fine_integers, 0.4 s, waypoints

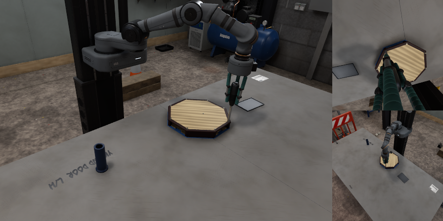R 628 302 165, -3 1 -100, 43 -90 -2, 35. Base. Camera 1184 -618 715, -63 58 -52, 66 75 4
62766,30233,16550,-30515,-6947,398,3530,0,0,0

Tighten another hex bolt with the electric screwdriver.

62860,30290,16047,-30502,-6815,236,2633,2,62,1
